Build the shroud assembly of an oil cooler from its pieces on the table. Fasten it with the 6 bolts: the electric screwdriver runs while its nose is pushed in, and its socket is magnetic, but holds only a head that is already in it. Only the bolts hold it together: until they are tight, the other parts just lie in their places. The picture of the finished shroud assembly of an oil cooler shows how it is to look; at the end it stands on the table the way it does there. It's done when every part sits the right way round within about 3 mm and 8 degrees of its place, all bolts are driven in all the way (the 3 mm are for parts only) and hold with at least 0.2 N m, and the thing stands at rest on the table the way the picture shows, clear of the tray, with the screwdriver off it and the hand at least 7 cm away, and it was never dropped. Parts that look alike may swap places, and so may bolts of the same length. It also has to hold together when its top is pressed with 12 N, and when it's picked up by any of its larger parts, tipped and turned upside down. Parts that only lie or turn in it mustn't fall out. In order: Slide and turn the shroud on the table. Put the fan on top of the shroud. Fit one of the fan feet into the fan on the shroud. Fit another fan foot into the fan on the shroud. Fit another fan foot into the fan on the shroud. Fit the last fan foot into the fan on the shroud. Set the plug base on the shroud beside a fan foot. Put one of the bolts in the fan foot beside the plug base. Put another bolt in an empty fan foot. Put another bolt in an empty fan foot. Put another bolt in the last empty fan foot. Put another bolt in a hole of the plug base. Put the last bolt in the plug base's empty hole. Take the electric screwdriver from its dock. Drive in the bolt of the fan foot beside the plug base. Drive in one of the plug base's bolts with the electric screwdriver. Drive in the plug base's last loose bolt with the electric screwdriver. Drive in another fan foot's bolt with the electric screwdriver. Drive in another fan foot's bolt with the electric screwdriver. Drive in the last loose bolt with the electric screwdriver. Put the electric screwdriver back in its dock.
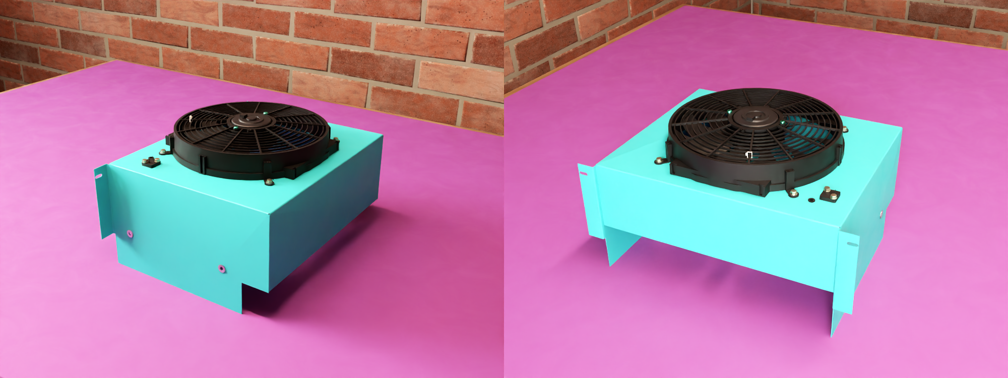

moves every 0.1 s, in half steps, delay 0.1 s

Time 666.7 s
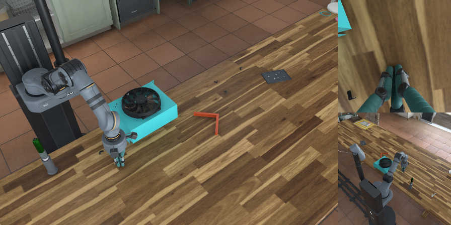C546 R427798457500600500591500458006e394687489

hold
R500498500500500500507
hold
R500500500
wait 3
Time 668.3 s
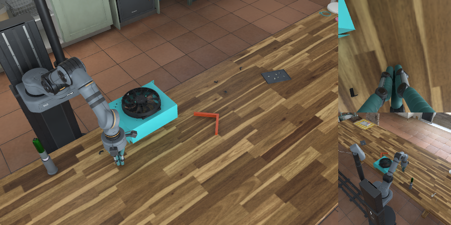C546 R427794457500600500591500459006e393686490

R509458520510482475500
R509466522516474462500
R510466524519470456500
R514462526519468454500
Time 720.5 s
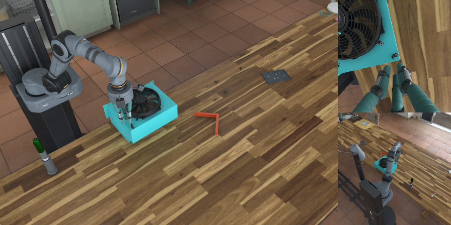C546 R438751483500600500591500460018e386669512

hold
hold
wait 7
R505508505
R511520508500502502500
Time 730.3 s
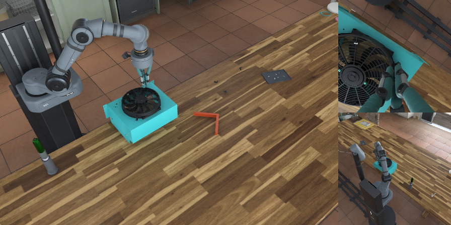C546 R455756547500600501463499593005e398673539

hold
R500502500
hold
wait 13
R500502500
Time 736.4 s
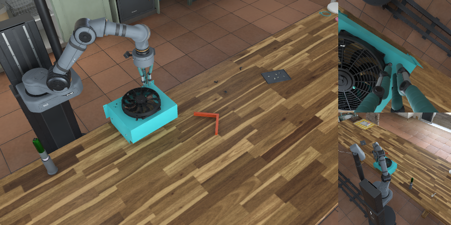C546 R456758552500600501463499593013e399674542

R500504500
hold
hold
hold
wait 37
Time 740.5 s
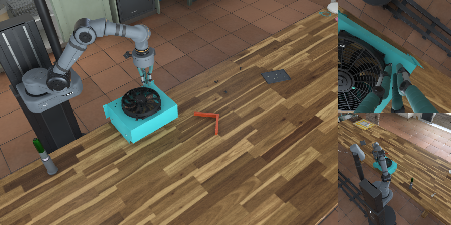C546 R456759552500600501463500593013e399674542

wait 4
R500500500
R500488500
R500472500
R500464500
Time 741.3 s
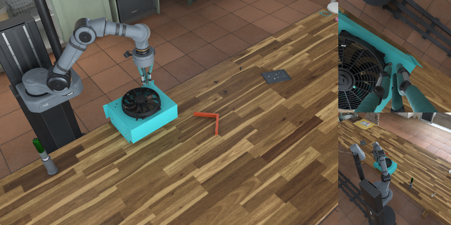C546 R456757552500600501463499593013e399674542

R502468500
R502484502
R500496500
hold
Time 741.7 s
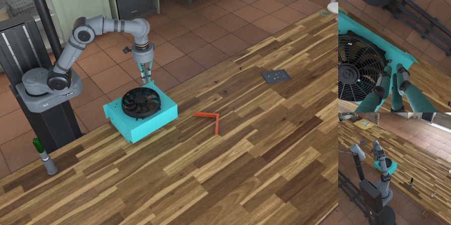C546 R456751552500600501463499593013e398673542

hold
hold
B500503500
B500509500
B500518500
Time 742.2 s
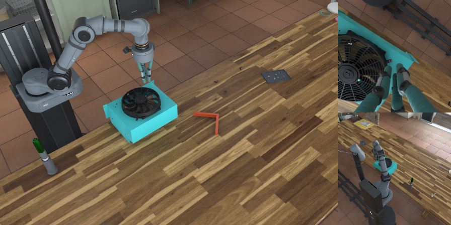C546 R457751552500600501463499593013e399673542

B500528500
B500537501
B500544501
B499551500
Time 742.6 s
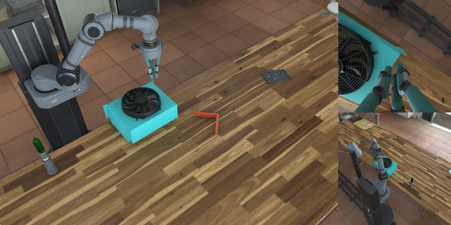C546 R467751561500600501463499593013e408673549

B499557500
B501561501
B500565501
B499567501
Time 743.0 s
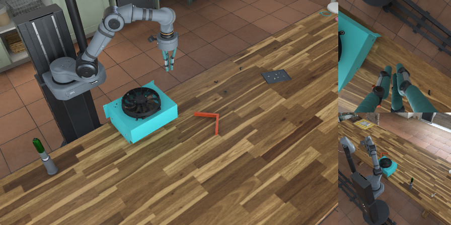C546 R488751576500600501462499593013e427673564

B500568500
B500568500
B500567501
R500500500 B500564501
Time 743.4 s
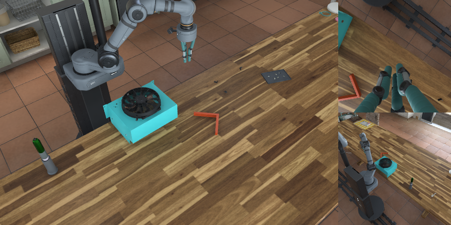C546 R512752594500600501462499593013e451673582

B500560501
B501555500
B501549500
B500542500
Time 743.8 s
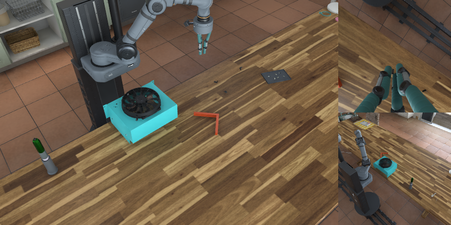C546 R533752610500600501462499593013e473673598

B499534501
B500525501
B501516500
B500508500
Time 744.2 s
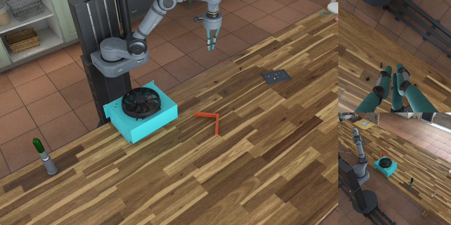C546 R544752619500600500462500592013e486673607

hold
hold
hold
hold
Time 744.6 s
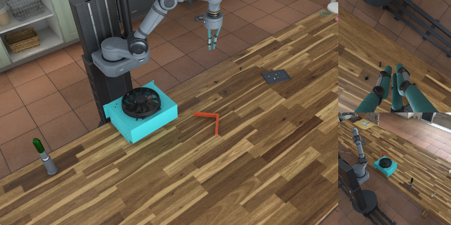C546 R545751619500600501462499593013e487673608

hold
hold
hold
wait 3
R501504492
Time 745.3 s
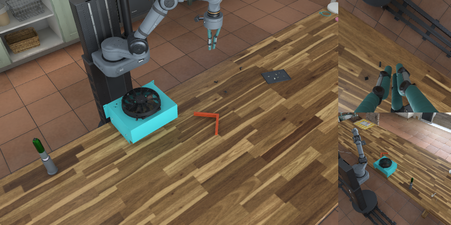C546 R545752619500600501462499593013e487673608

R501512482500502500500
R507528469
R515544458500500500507
R525558447
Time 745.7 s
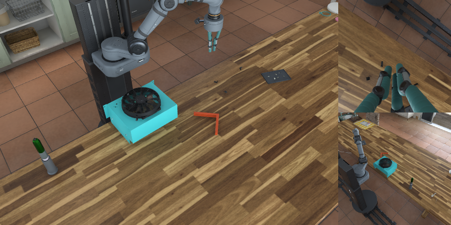C546 R546755615500600501463499593013e488674606

R530566440
R532564440498500498500
R531558446
R525544461
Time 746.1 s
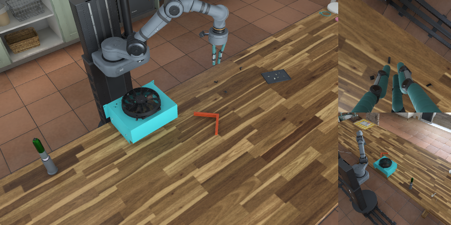C546 R552768603499600500463500593020e495680600

R516526474
R509512485
hold
hold
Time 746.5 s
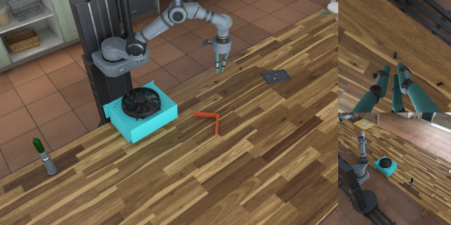C546 R555775596500600500463500593020e499685597

hold
hold
hold
hold
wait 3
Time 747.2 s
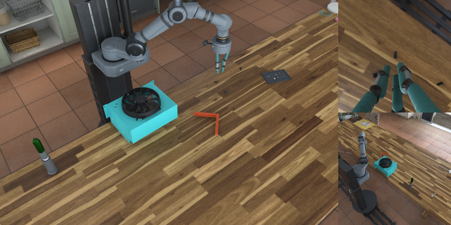C546 R556775596500600500463500593020e499685597

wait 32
R500502500500504500500
R500504500500510500500
R500508500500522500500
R498512500500536500500
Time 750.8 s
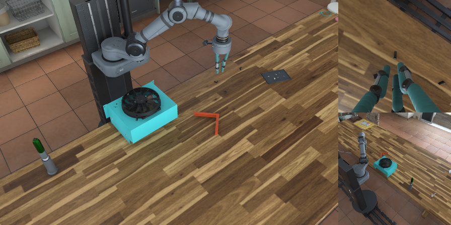C546 R556776596500600500468500595020e499685597

R498516498500546500500
R496518497500554500500
R496520497500558500500
R494520497500560500504
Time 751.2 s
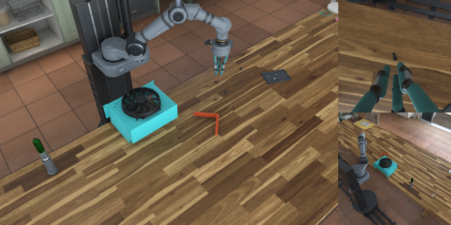C546 R555779596500600500505500600020e500685597

R494520497500560500500
R496518499500560500500
R496518499500560500500
R496518497500558500500
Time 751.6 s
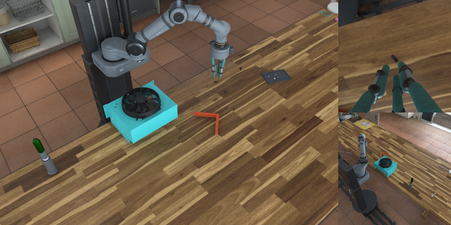C546 R554784596500600500549500587024e500686597

R494518497500554500500
R496516497500550500500
R498512498498538500500
R498508498498524500500
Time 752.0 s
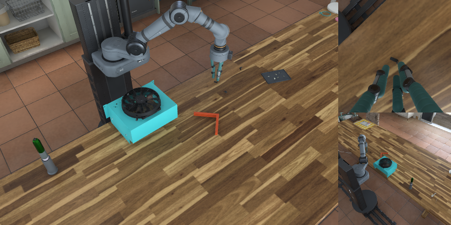C546 R553787595500600500579500562024e501687597

R498504500500512500500
hold
hold
R500500500500500500500
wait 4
R497504504
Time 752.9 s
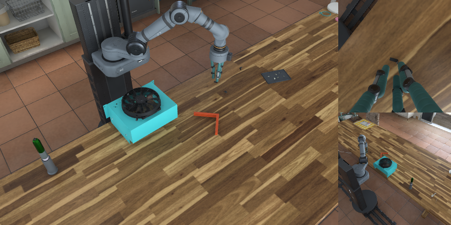C546 R553788595500600500583500555024e501687597

R492512511
R487524518500502500500
R486534522
R489534518
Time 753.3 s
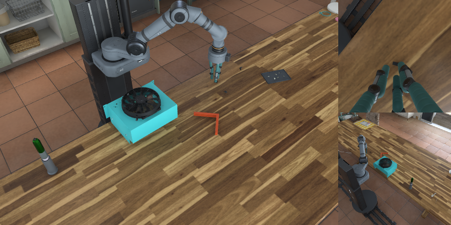C546 R551792598500600500584500554024e501687598

R494526509
R497514504
hold
hold
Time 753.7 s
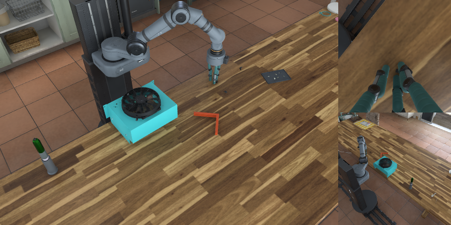C546 R550797600500600500584501554024e502688600

R500500500
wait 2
R500502500
hold
R500504500
R500504500
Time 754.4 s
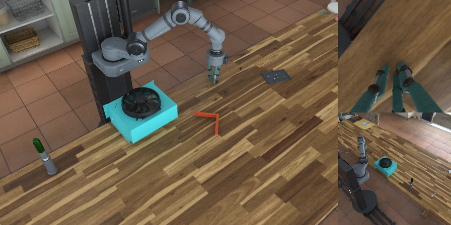C546 R550797600500600500584500554024e502688600

R500504500
R500504500
R500500500
hold
hold
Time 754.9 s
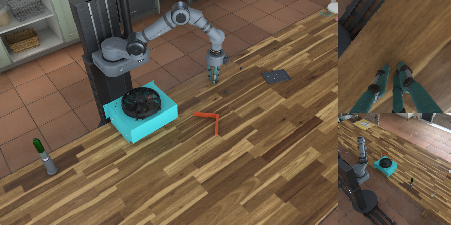C546 R550798600500600500584500554024e503689600

hold
hold
hold
R500500500500500500482
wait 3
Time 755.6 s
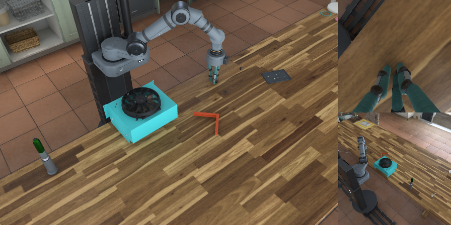C546 R550798600500600500584500554013e503689600

hold
hold
hold
hold
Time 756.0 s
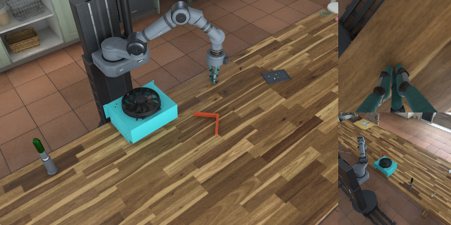C546 R550798600500600500584500554010e503689600

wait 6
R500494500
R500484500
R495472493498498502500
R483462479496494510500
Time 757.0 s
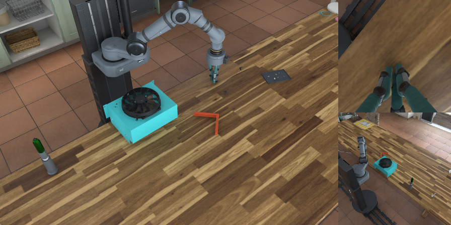C546 R550796600500600500584500554010e502688600

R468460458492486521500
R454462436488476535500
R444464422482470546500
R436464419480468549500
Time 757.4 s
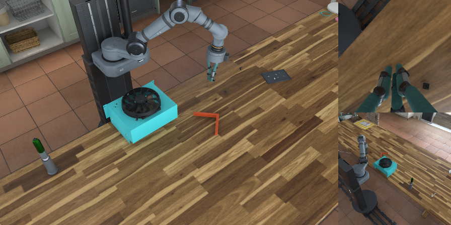C546 R543787591486599494576515563011e502687598

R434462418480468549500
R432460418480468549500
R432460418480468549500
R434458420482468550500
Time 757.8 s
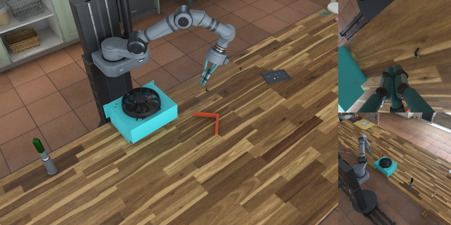C546 R530779573457587474549546574003e507693597

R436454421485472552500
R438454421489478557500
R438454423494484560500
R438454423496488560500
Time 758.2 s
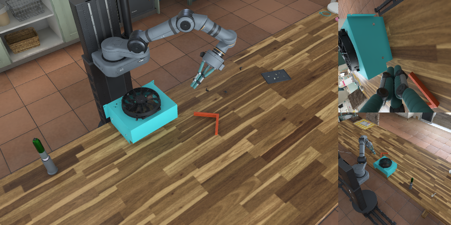C546 R516769556437563455512565575003e510698595

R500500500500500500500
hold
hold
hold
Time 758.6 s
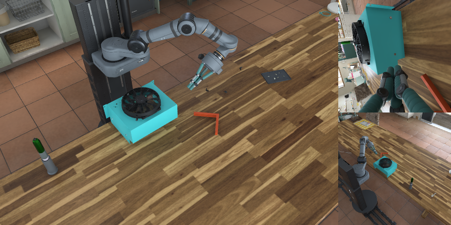C546 R513766552431556453503566575003e511701594

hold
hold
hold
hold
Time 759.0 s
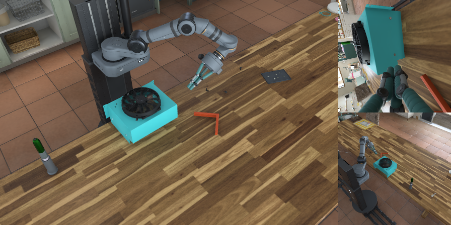C546 R512766552431556453503566575003e511701594

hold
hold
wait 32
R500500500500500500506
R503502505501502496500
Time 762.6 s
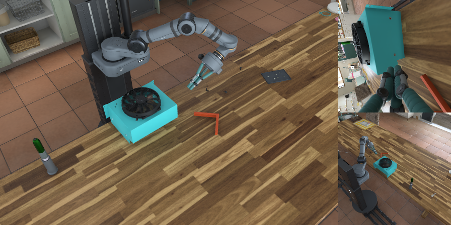C546 R513766552431555453503566575003e511701594

R509502510504506490500
R517506521506512479500
R525510532509518467503
R536512542513524460500
